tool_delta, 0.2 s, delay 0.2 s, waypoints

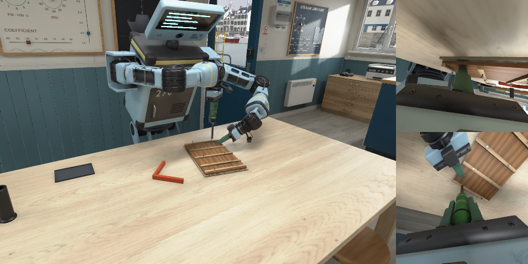R 95 376 1236, 0 100 0, -43 0 -90, 29. L 137 531 1207, -76 63 14, -18 0 -98, 0. Base. Camera 1321, 1 37 93, 100 -3 0

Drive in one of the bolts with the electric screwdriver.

R500500499500500499471 L505499504500502500500 B500500500
